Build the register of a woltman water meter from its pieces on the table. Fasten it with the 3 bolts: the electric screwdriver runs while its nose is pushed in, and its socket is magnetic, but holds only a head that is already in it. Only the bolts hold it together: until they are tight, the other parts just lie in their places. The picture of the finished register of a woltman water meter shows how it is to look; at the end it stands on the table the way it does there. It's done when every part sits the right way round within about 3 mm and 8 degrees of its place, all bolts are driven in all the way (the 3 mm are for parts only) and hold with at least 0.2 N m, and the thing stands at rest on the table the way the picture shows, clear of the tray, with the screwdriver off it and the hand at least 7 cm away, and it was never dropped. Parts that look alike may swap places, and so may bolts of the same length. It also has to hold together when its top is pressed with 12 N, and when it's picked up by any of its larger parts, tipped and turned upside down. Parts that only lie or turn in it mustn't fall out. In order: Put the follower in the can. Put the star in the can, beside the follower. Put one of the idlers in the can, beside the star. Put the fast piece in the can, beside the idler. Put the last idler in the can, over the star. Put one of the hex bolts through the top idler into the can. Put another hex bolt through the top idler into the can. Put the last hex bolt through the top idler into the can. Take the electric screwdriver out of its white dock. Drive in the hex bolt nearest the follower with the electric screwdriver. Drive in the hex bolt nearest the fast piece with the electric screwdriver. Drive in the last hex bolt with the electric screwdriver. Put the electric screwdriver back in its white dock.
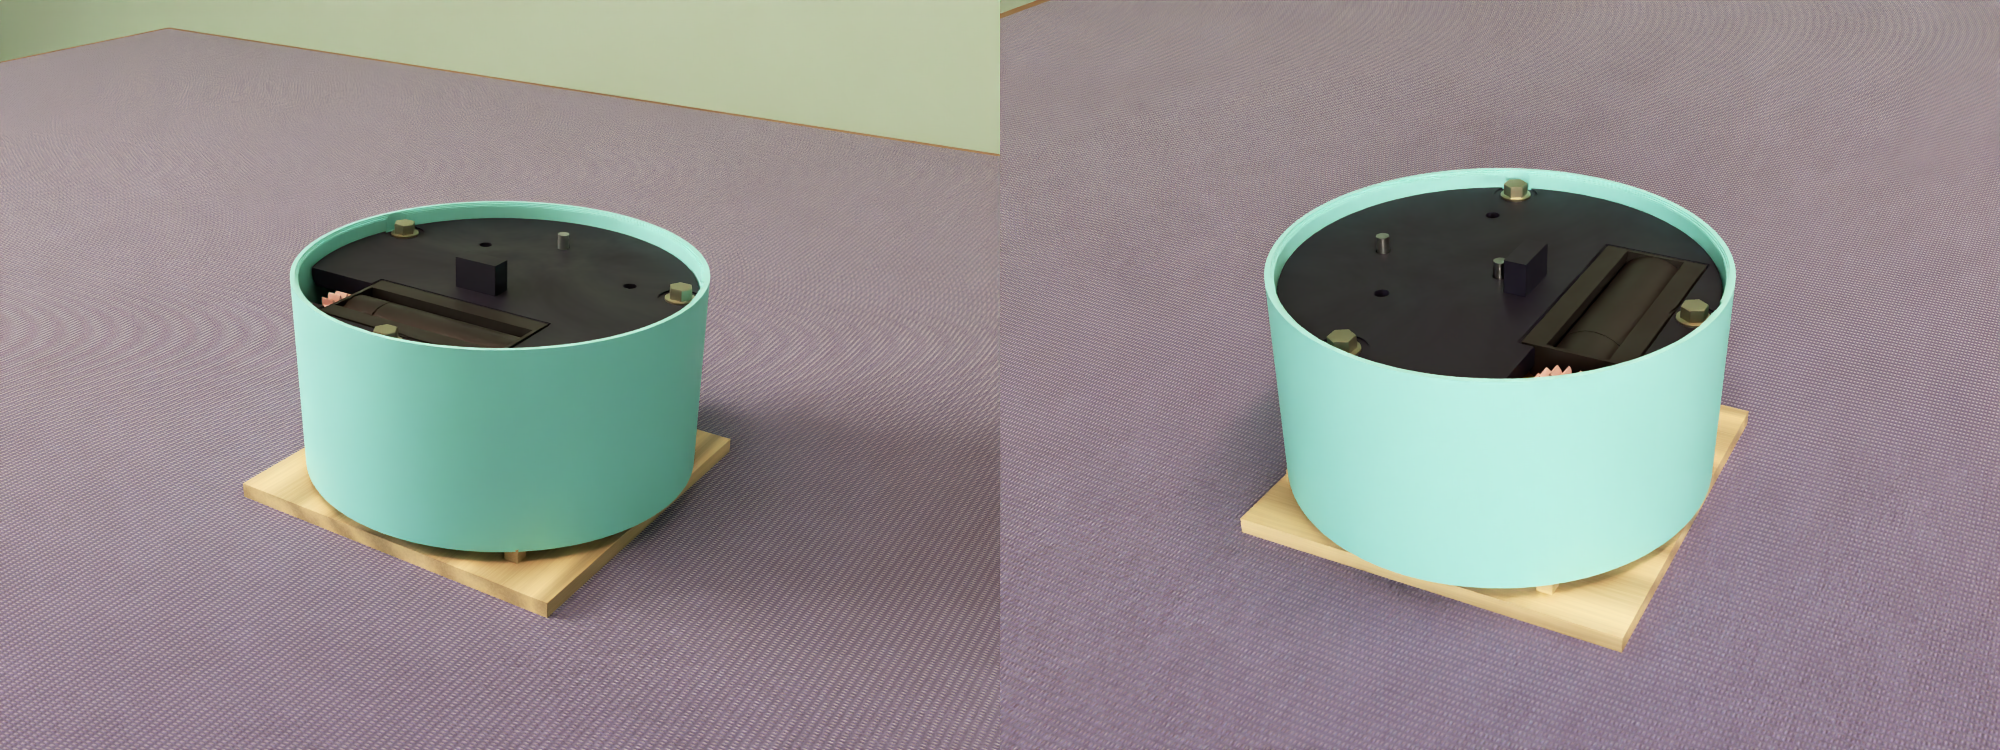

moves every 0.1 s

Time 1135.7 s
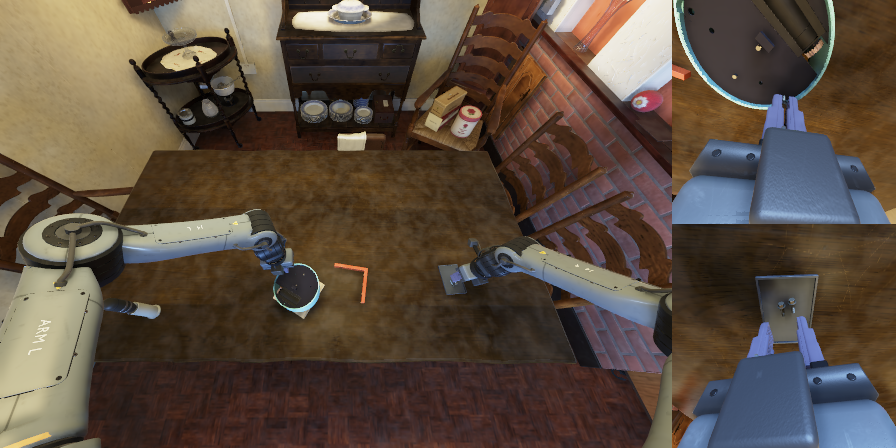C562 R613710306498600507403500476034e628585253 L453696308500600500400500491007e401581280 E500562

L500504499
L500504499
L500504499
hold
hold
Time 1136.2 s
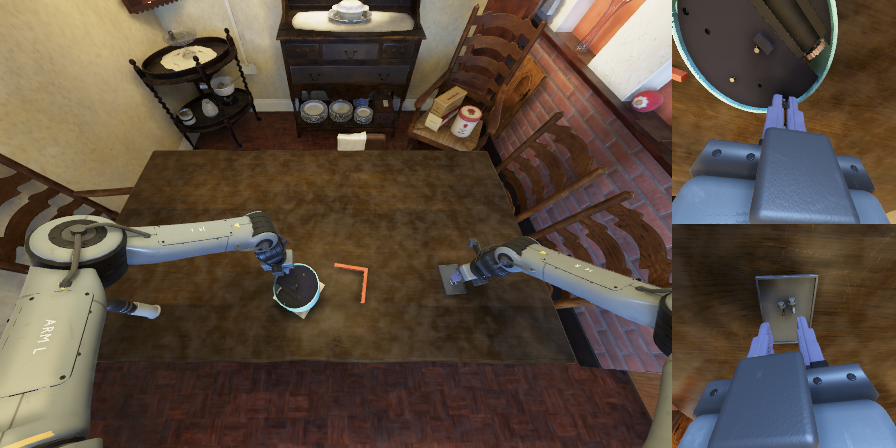C562 R613710306498600507403500476034e628585253 L453698308500600500400500491007e402582280 E500562

hold
hold
hold
L500500500500500500514
L500500500500500500511
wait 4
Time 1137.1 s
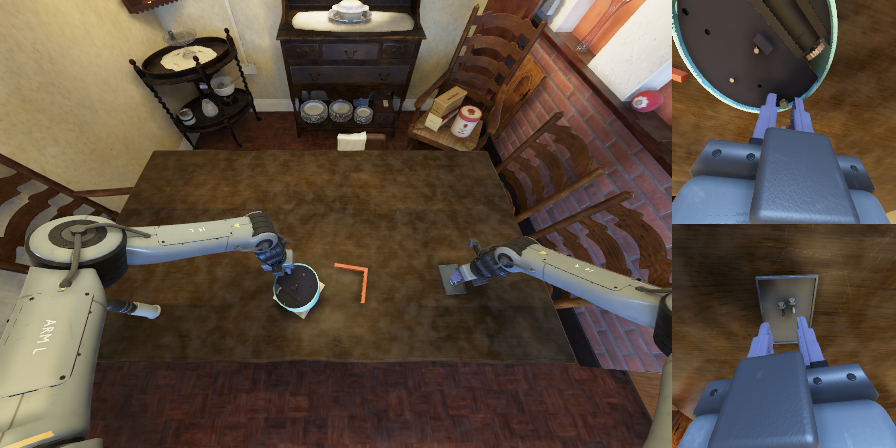C562 R613710306498600507403500476034e628585253 L453698308500600500400500491020e402582280 E500562

hold
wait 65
R500501500500500500476
R500502500
R500504500501500500500
R500507501
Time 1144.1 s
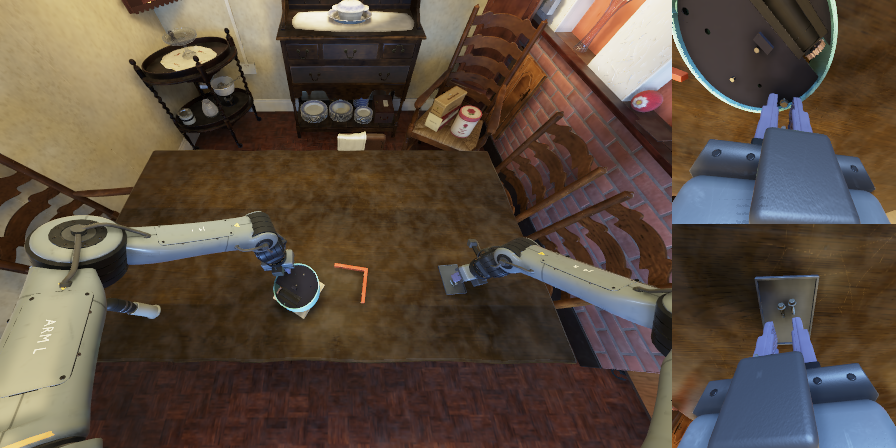C562 R613712306498600507403500476016e628586253 L453698308500600500400500491018e402582280 E500562

R500510501501500500500
R500510502502500500500 L500500500
R500510501502500500500
R500510501
R500509502501500500500
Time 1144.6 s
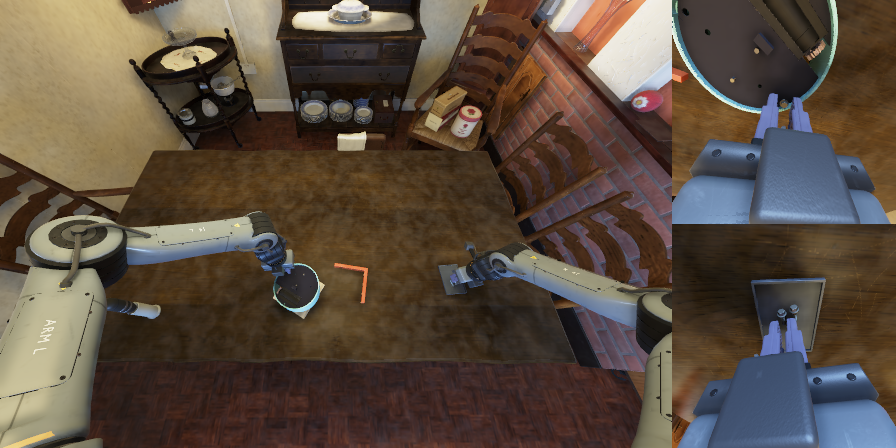C562 R613717306498600510403501476010e626589254 L453698308500600500400500491018e402582280 E500562

R500507501
R500505500500500500490
R500505500
hold
hold
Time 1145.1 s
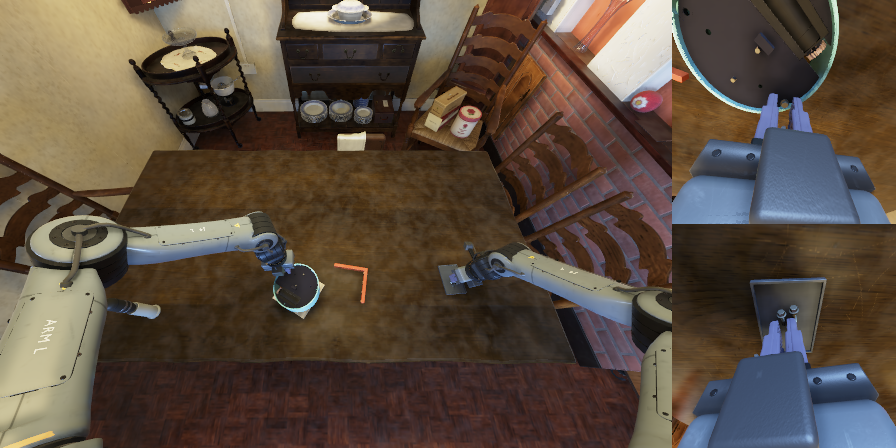C562 R613718307498600509403500476003e625590255 L453698308500600500400500491018e402582280 E500562

hold
hold
hold
R499501499
hold
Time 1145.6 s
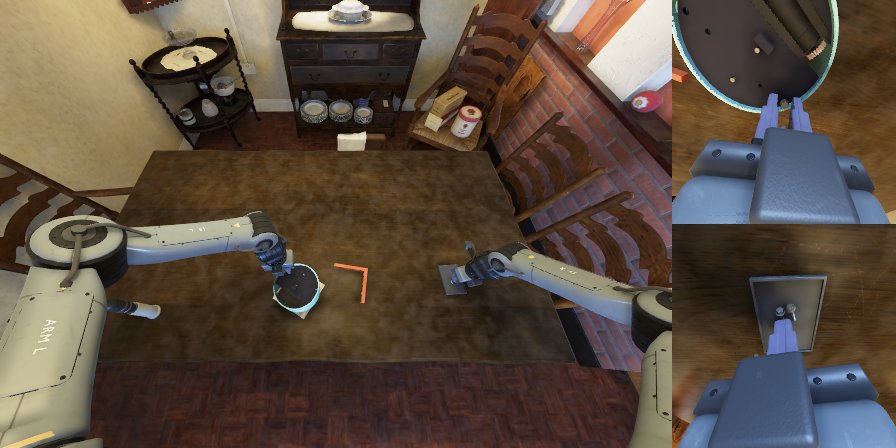C562 R613717307498600510403501476000e625590255 L453698308500600500400500491018e402582280 E500562

hold
hold
hold
hold
hold
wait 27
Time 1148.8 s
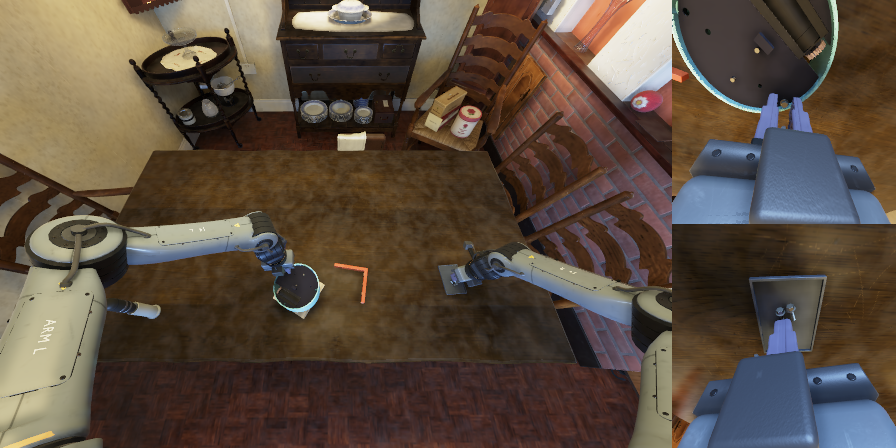C562 R613717307498600510403501476000e625590255 L453698308500600500400500491018e402582280 E500562

hold
hold
hold
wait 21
R500500499
R500497499
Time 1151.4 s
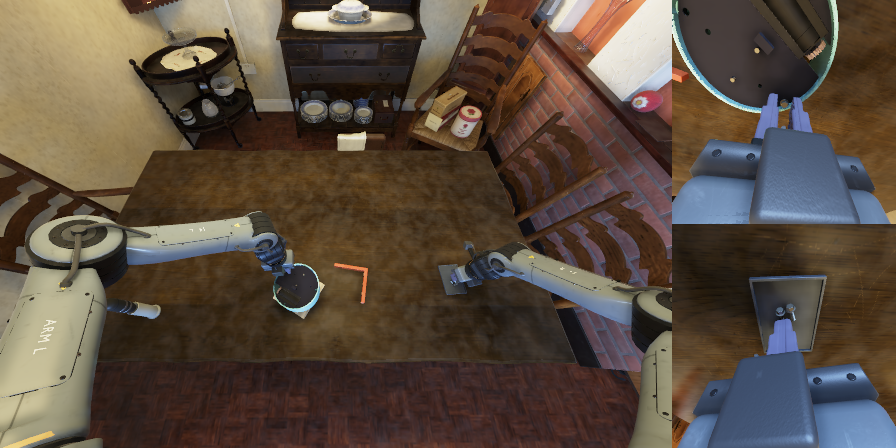C562 R613717307498600510403501476000e625590255 L453698308500600500400500491018e402582280 E500562

R501492498500500500534
R501485498
R500484497
R501487497
R501492497
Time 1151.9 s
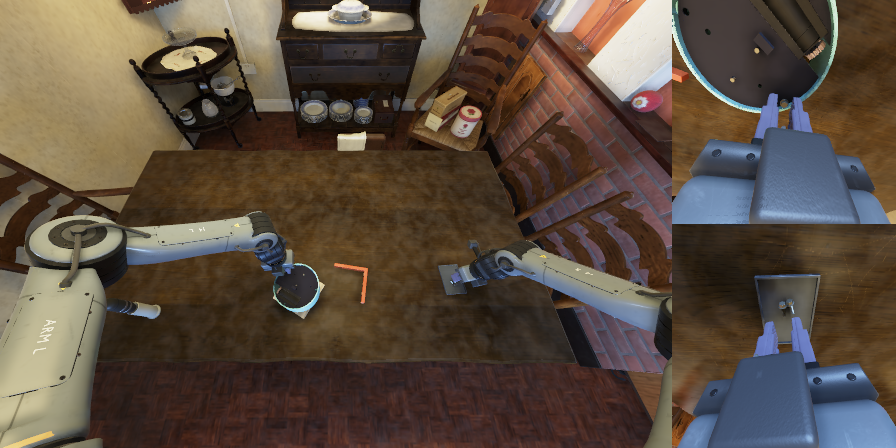C562 R613711306498600510403501476029e629586251 L453698308500600500400500491018e402582280 E500562

R500496499
hold
hold
R500500500
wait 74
R500502501500500500478
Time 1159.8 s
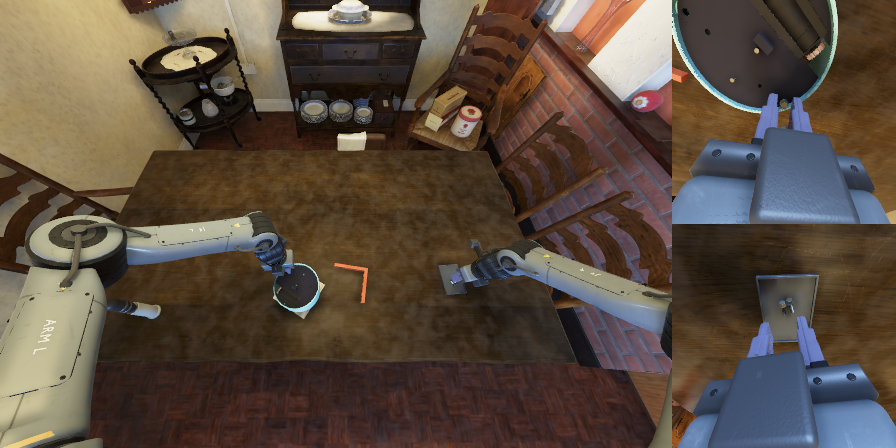C562 R613710305498600510403501476034e629585251 L453698308500600500400500491018e402582280 E500562

R500504503500501500500
R499507505
R498509506500502500500
R497509507
R498509507500501500500
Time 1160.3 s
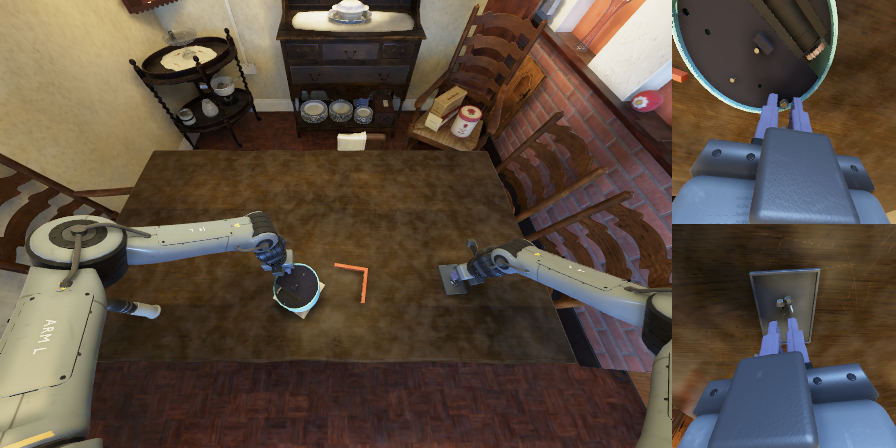C562 R612714308498600509402500478012e626588254 L453698308500600500400500491018e402582280 E500562

R499508506500501500500
R499507503
R500507501
R501507500
R501505499
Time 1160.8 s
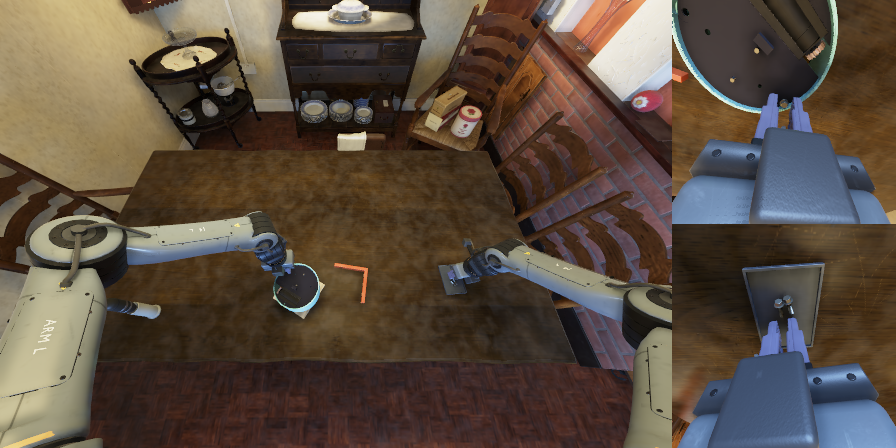C562 R612718310498600509402500479012e624591256 L453698308500600500400500491018e402582280 E500562

R500503497
R501502496
R501501496
R501500496
R501499496
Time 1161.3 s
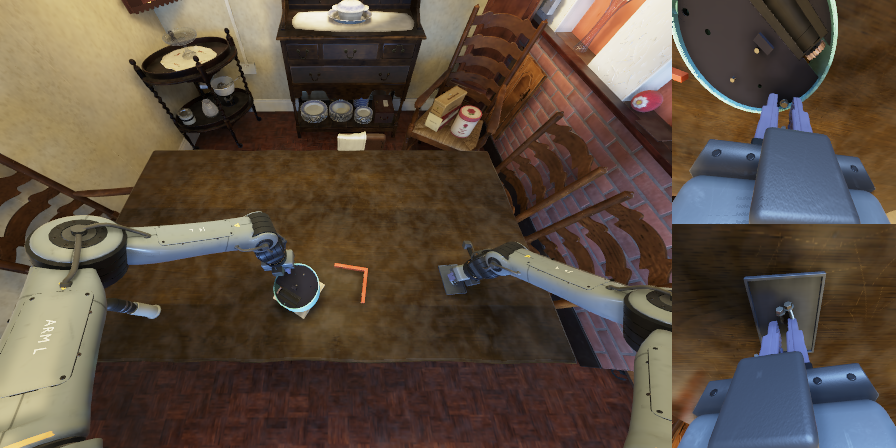C562 R613719308498600509402500479012e624591255 L453698308500600500400500491018e402582280 E500562

R501499496
R501500496
hold
hold
R499500500500500500488
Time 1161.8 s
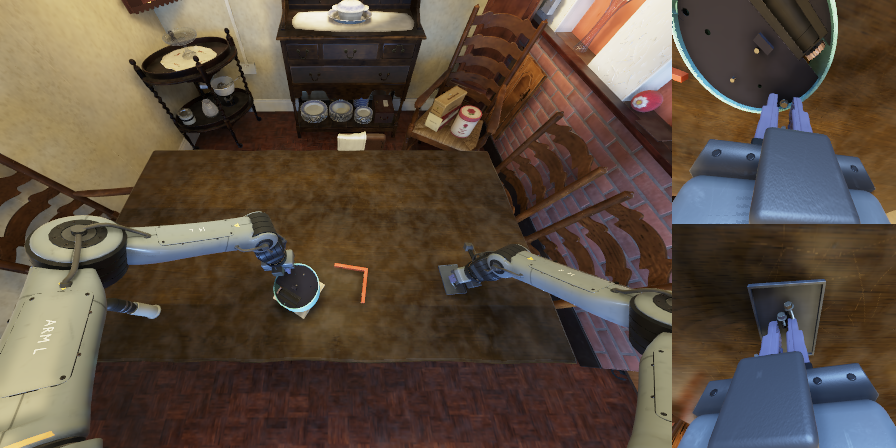C562 R613719306498600509402501479012e625591254 L453698308500600500400500491018e402582280 E500562

hold
hold
hold
hold
hold
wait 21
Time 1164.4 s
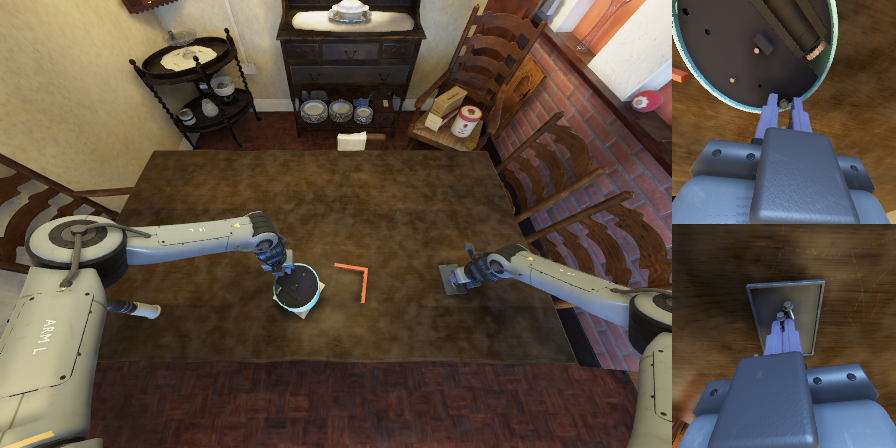C562 R613719306499600509402501479004e625591254 L453698308500600500400500491018e402582280 E500562

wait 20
R500497500 L500497500
R499492499500501500500 L500493500
R496488500500503502500 L500488500
R490486500500505504500 L500484500
R480485499500509507500 L500479500
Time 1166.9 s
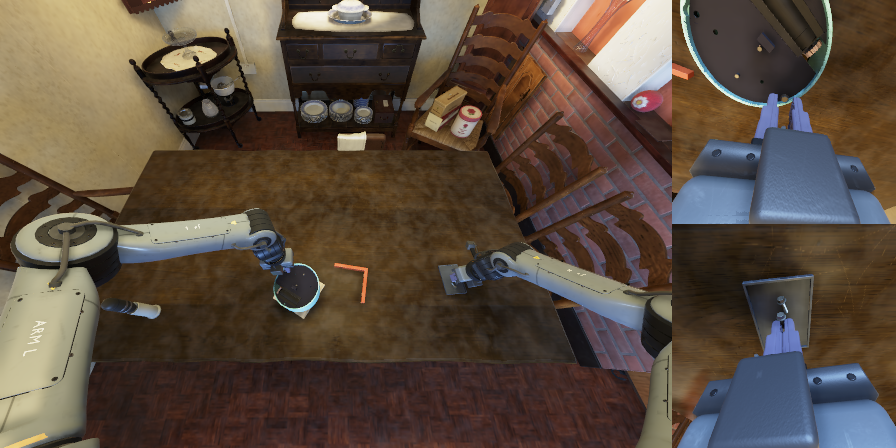C562 R611714306496599510401498483004e628588252 L453693308500600500400500491018e400579280 E500562

R471487496499513511500 L501476499500502500512
R460491494497518515500 L505477498500506500500
R452493494496521518500e503503495 L511480497499511500500
R449493495495522519500 L517487496499517500500
R449492495493523519500 L521493494500521501500
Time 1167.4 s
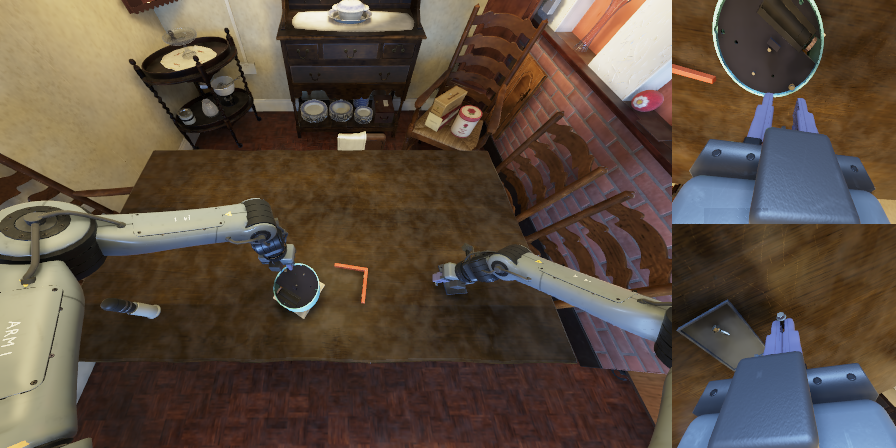C562 R588708303471595510406470519004e630588248 L457681307500600500400500508030e401572281 E500562

R448492494492522519500 L524498493500525500500e521493509
R448492495491521519500 L526501493500527500500
R449493496489521519500 L527501494500527500500
R451494495488520519500 L527502492500527500500
R450492496487519520500 L527500493500528500500
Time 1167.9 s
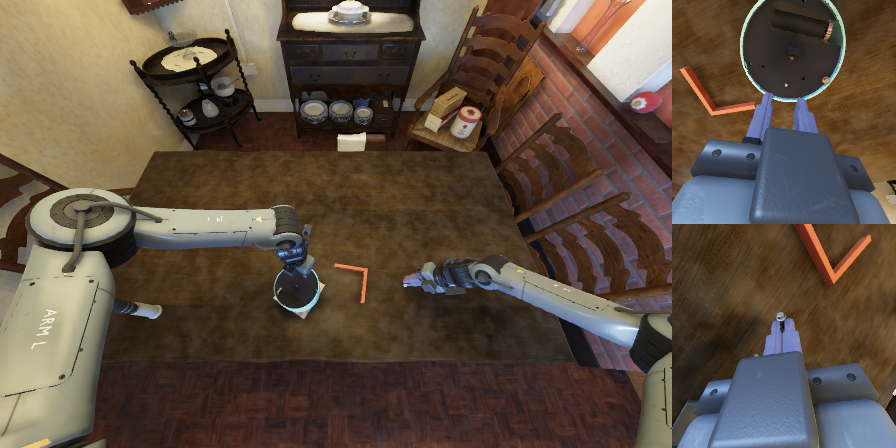C562 R560706301443582510438450560004e628597247 L472683303500600500417500555030e413572285 E500562

R449491496485518520500 L527501492500528500500
R449491495483517519500 L527501493500527500500
R450491494482516519500 L527501493500527500500
R451491494482515519500e490522501 L527500493500527500500e527494504
R450492494481513519500 L526500492500527500500
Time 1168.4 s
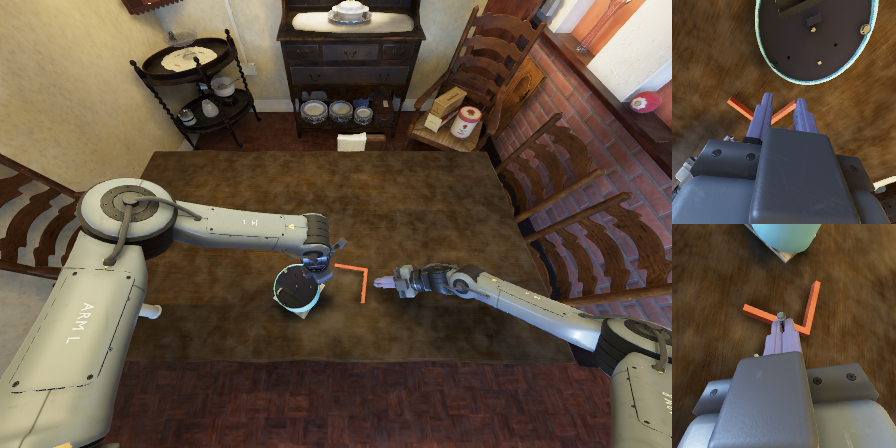C562 R532700298420559509480460589004e623607247 L487683299499600500456500590030e428569288 E500562

R450492493480512519500 L526501492500527500500
R452492494479511518500 L526501494500527499500
R459493495481509516500 L523501494500524499500
R466494497485507514500 L518500494500519500500
R476496497489504510500 L514501495500514500500
